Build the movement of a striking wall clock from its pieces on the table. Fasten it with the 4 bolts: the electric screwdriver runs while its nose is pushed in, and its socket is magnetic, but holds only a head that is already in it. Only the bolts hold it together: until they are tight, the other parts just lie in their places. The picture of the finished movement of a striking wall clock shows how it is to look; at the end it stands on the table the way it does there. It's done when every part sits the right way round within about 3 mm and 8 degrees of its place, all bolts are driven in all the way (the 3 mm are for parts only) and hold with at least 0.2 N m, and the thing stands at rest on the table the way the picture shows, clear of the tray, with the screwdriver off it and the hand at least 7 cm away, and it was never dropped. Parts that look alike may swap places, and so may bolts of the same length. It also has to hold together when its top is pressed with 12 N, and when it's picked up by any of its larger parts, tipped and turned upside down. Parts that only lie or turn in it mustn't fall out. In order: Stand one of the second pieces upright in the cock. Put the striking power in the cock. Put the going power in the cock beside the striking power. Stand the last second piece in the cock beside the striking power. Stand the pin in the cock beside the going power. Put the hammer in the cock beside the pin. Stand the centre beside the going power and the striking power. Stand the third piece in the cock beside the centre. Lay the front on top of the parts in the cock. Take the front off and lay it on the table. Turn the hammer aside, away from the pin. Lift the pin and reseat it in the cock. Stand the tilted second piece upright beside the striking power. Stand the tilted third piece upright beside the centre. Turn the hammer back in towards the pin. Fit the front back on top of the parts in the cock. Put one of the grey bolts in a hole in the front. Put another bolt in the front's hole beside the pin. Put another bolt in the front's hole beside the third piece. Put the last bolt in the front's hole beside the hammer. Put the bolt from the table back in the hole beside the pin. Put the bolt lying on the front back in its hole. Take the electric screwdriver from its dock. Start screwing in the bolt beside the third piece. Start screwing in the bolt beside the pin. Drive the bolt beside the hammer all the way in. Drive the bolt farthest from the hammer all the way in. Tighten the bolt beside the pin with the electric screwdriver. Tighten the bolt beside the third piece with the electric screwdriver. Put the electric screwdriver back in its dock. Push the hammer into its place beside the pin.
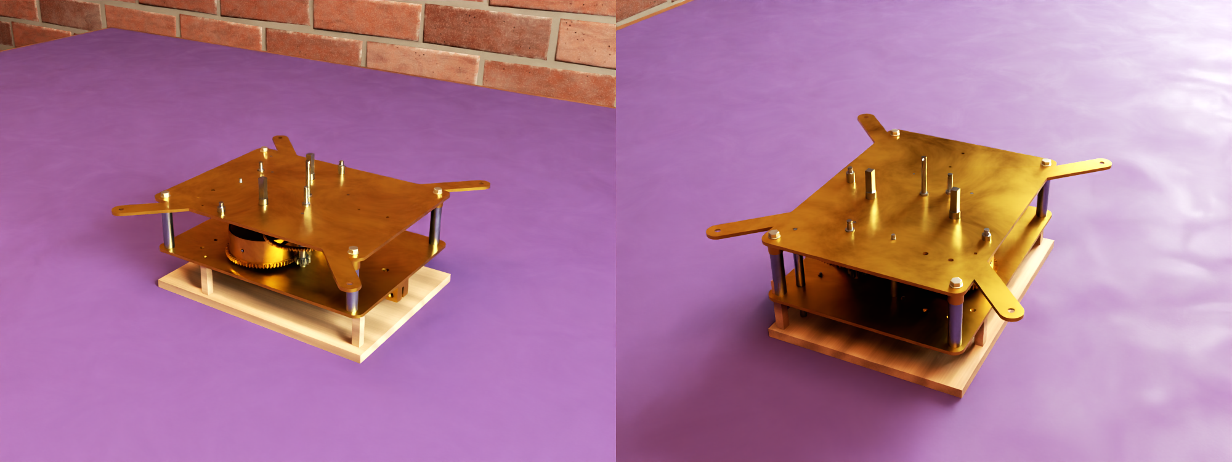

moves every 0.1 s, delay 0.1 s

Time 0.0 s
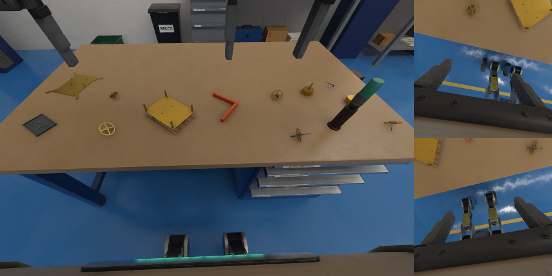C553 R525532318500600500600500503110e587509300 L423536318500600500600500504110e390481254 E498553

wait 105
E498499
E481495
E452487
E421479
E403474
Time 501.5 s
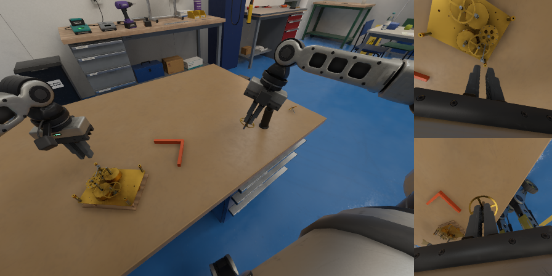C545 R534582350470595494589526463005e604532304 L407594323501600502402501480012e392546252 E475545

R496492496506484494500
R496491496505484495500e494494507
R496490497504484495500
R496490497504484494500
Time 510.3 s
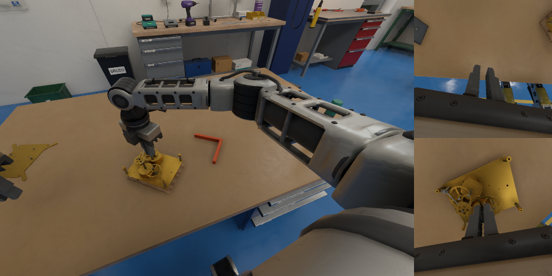C545 R453600330500600500588500452005e525542322 L393581285500600500597500523012e377546218 E475545

L497498494500486500500e498495493
L498498495500488500500
hold
hold
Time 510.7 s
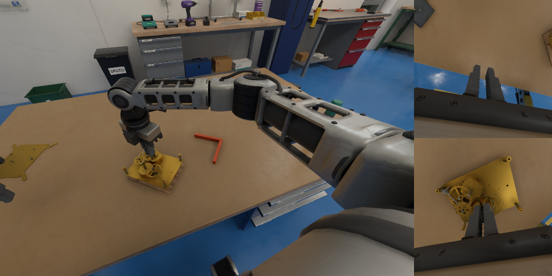C545 R453600331500600500588500452005e525542322 L392581282500600500591500542012e377545215 E475545

L500500500
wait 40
R500500500500501500500
R501501500500506500500
R501501501501511500500
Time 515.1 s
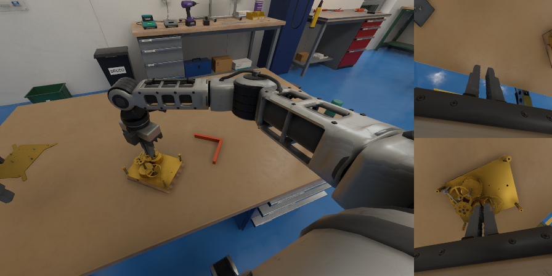C545 R453600331500600500587500451005e525542322 L392581282500600500591500542012e377545215 E475545

R500503501501511500500
R500505501500509500500
R501511501500505500500
R501517502500502500500
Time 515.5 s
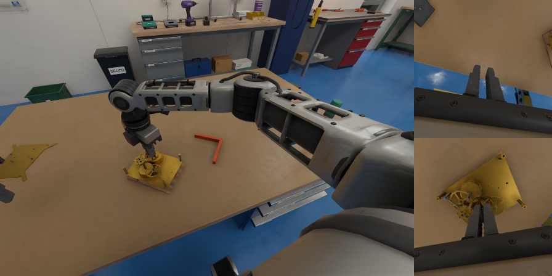C545 R453601331500600501579500439005e525543322 L392581282500600500591500542012e377545215 E475545

R500519501
R499517499499500501500
R500512499497500502500
R502507500495500502500
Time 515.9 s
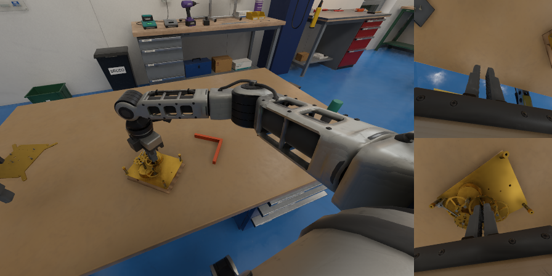C545 R453609331500600500578500437005e525547321 L392581282500600500591500542012e377545215 E475545

hold
hold
hold
hold
hold
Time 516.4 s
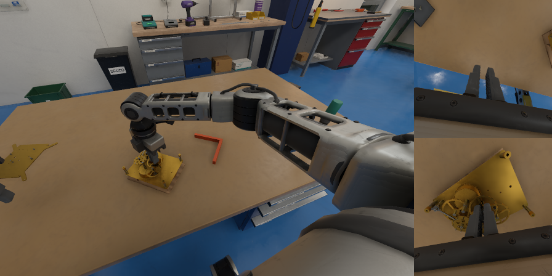C545 R454611331498600496578499437005e526549321 L392581282500600500591500542012e377545215 E475545

hold
R499501500499500500500
R499503499e499498500
R500503499
R500502499
hold
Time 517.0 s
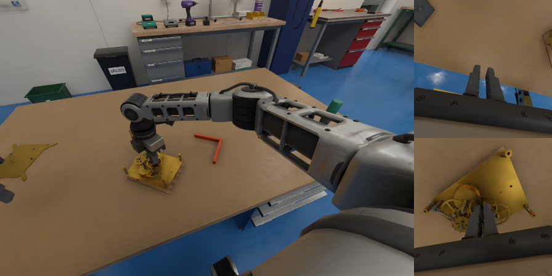C545 R454612331498600495578498437005e525548321 L392581282500600500591500542012e377545215 E475545

hold
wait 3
R500501500500499500500
R500500499501495500500
R500500499503491499500
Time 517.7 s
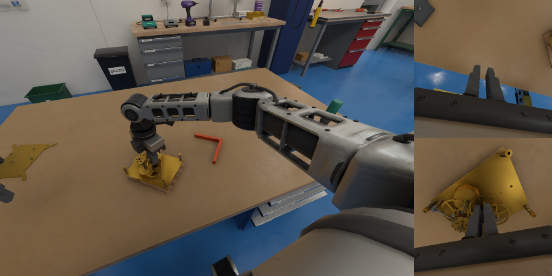C545 R453612331498600495578498438005e525548321 L392581282500600500591500542012e377545215 E475545

R499500499503488499500
R499500499503488499500
R500500499502492499500
hold
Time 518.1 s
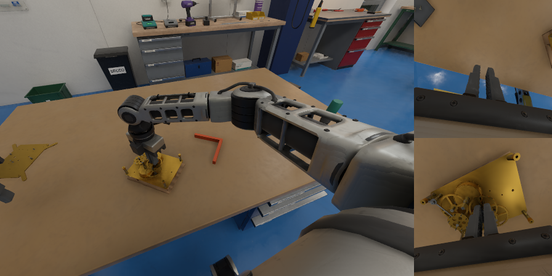C545 R453612330500600500587500451005e524548321 L392581282500600500591500542012e377545215 E475545

hold
hold
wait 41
R500500500500500500515
R500500500500500500510
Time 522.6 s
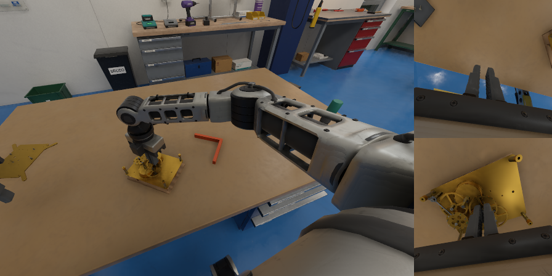C545 R453612330500600500588500453005e524547321 L392581282500600500591500542012e377545215 E475545

hold
hold
hold
hold
hold
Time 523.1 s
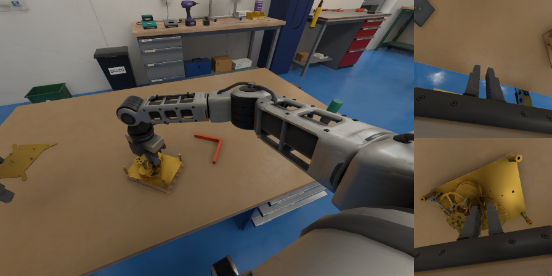C545 R453612330500600500588500453015e524547321 L392581282500600500591500542012e377545215 E475545

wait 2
R500495500
R499488500
R500481500
R501477500
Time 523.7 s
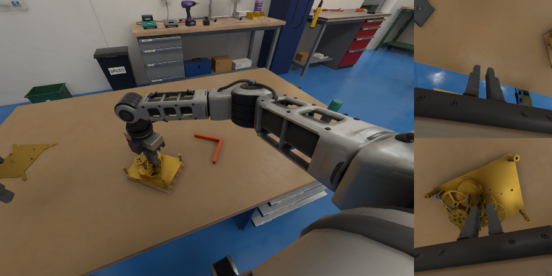C545 R453608330500600500588500453015e524546321 L392581282500600500591500542012e377545215 E475545

R501475500
R500474500
R500481500
R500492499
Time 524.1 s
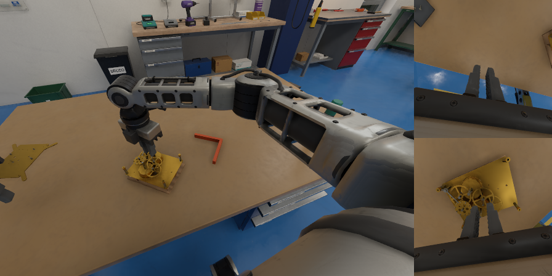C545 R453597330500600501588500453015e525542323 L392581282500600500591500542012e377545215 E475545

hold
hold
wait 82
R500499501 L500499500
Le500505502
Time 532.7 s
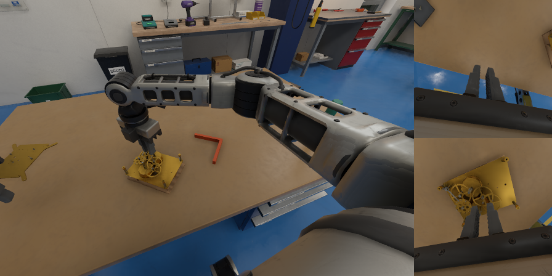C545 R453597330500600500588500453015e525541323 L392581282500600500591500542012e377545215 E475545

hold
R500501499 L500501500e499508503
hold
hold
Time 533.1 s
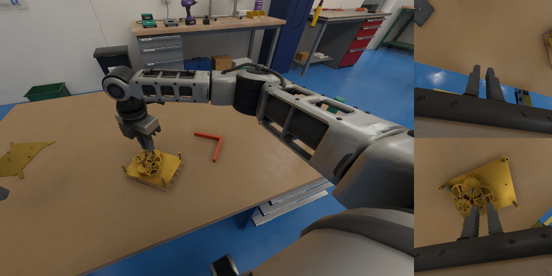C545 R453593330500600500588500453015e525538323 L392577282500600500591500542012e376543215 E475545

hold
hold
hold
hold
R500500500
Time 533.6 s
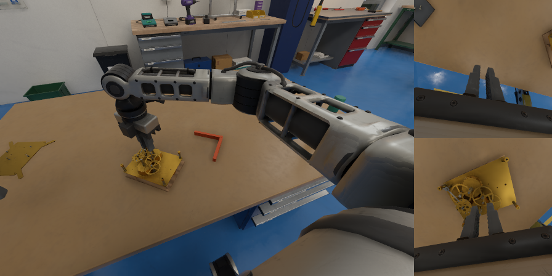C545 R453593330500600500588500453015e525539323 L392577282500600500591500542012e376543216 E475545

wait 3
R500498500
R499489500
R499480500
R499477500e499485501
R500480499
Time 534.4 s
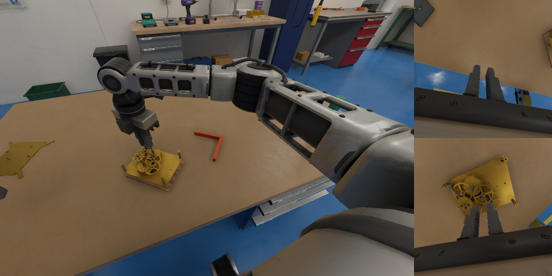C545 R453588330500600500588500453015e525537323 L392577282500600500591500542012e376543216 E475545

R500489499
hold
hold
hold
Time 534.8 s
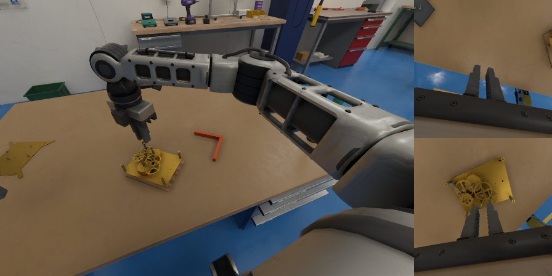C545 R453582330500600500588500453015e525533323 L392577282500600500591500542012e376543216 E475545

R500500500
hold
R498500499 L499500499500499500500 B499500506
R494500497500499500500 L497500494500498500500 B496500516
R488500494500497500500 L493500487500497500500 B493500527
R484499491500496500500 L490500482500496500500 B491500538
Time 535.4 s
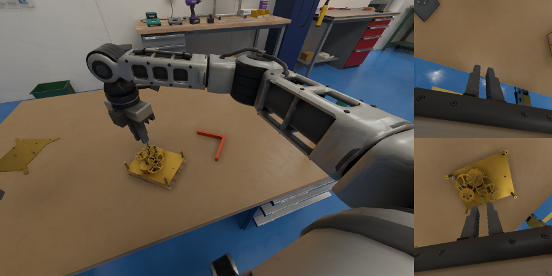C545 R451583329500600500589500454015e524533323 L391577281500600500590500544012e376543216 E475545

R482500490501495500500 L490500481500495500500 B489499548
R483500491501495500500 L491500481500495500500 B487499557
R485500491500496500500 L492499482500496500500 B485499564
R486499492500496500500 L493499484500497500500 B483499570
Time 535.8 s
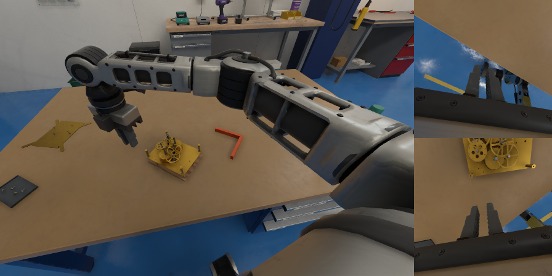C545 R444583325500600500592500461015e518533320 L387577273500600500587500550012e375541209 E475545

R488500493500497500500 L494500487500497500500 B482499574
R491500494500498501500 L496500490500497500500 B482499577
R493500496500498501500 L497500493 B482499578
R497500498 L498500496 B482499577
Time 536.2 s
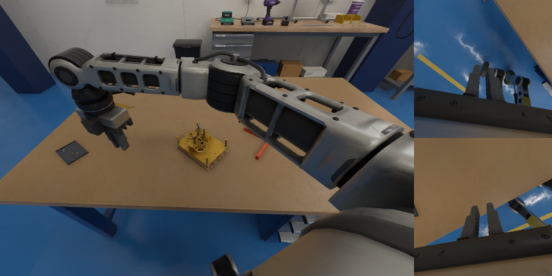C545 R439583322500600500594500465015e514533318 L385576267500600500584500554012e375539203 E475545

L500500499 B483498574
R503500502 L502500503 B484498570
R506500504500501500500 L503500506499501500500 B485499564
R508500505500503500500 L503500509499502500500 B487500557
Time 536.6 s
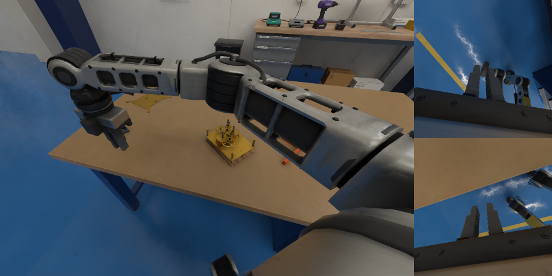C545 R439583322500600500594500465015e513533317 L385576268500600500585500553012e375539202 E475545

R510500506500503500500 L504500512500503500500 B489500549
R512501508500503500500 L507500515500504500500 B491500539
R515501510500504500500 L509500516500504500500 B493500528
R517500510500505500500e518498509 L509500518500504500500 B496500517
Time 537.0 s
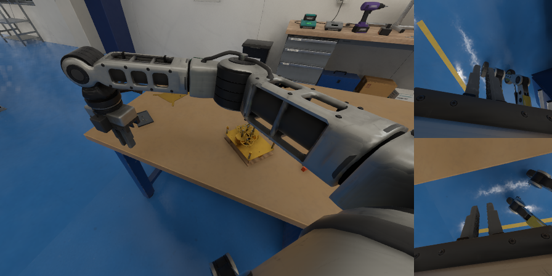C545 R444583325500600501592500461015e516533319 L387576273500600500587500549012e375541206 E475545

R519500510500505500500 L510500520500504500500e501505523 B498500507
R517499509500504500500 L510500518500504500500 B497500503
R511499505500503500500 L507499512500503500500 B493500506
R503501500500501500500 L502501502500501500500 B487500512
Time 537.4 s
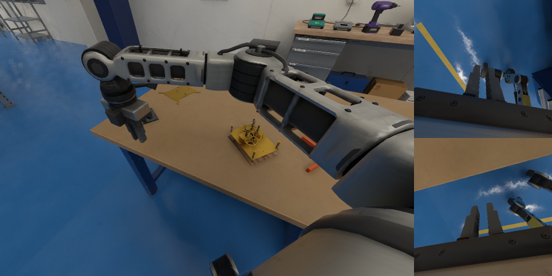C545 R451582329500600501589500454015e522531323 L391576280500600500590500544012e376542213 E475545

R496500497500499500500 L497500495 B481500517
R493499496500498500500 L495500492500498500500 B476499521
R492499496500498500500 L496499492500498500500 B472499526
R492500496500498500500 L496499492500498500500 B467499530
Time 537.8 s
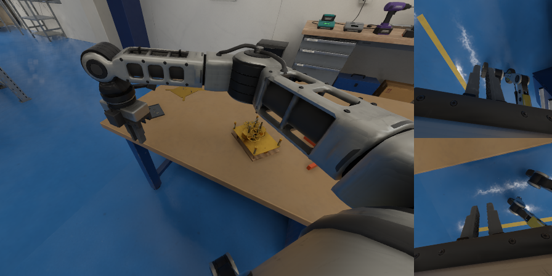C545 R450582328500600501590500456015e522531324 L390576279500600499589500545012e375542215 E475545

R492500495500498500500 L495500491501498500500 B462499534
R492499494500498500500 L496500490500498500500 B458499538
R493499496500498500500 L496500491500498500500 B454498543
R493500496500498500500 L496500492500498500500 B450498546
